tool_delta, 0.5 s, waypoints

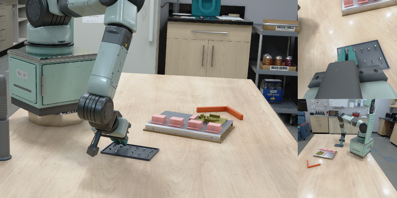R -60 474 1389, 27 62 74, 94 0 -35, 11. Camera 502, 1 24 97, 100 -4 0

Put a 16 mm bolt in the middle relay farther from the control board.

R493500504500500500489
